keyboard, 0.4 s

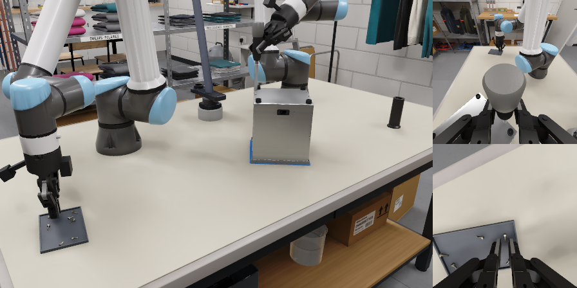R -381 487 774, 0 100 1, -23 -1 97, 13. L 129 188 1207, -67 57 -49, -59 -1 81, 29. Camera 521, 0 39 92, 100 0 0

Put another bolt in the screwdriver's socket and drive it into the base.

R> a2 f3 w1 x5 L> x10
